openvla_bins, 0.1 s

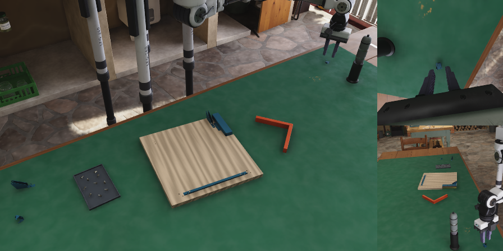R 611 -315 1614, -1 74 67, -87 -33 35, 26. Base. Camera 896, 0 -74 -67

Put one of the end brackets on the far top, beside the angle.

128 128 128 128 128 128 61 128 128 128
